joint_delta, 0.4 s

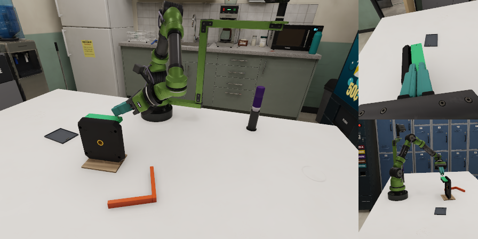R joints -47 28 -22 105 -77 99 -78, 373 14 194, 8 -88 -47, -100 -9 0, 5. Camera 877 353 468, -86 -22 -47, -26 96 3

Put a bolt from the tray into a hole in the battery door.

R502499501501504496503499
